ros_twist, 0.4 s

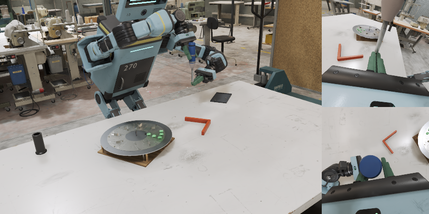R 520 48 303, 50 0 -87, 0 -100 0, 34. L 520 59 157, 0 -97 -26, -100 0 0, 2. Base. Camera 1489 -1026 645, -69 60 -39, 67 74 -6

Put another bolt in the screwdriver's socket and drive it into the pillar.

right_twist: {linear: {x: -0.005, y: 0.002, z: 0.000}, angular: {x: 0.00, y: 0.00, z: 0.00}}
right_gripper: {position: 0.000}
left_twist: {linear: {x: 0.000, y: 0.000, z: 0.000}, angular: {x: 0.00, y: 0.00, z: 0.00}}
left_gripper: {position: 0.000}
cmd_vel: {linear: {x: 0.000, y: 0.000}, angular: {z: 0.000}}
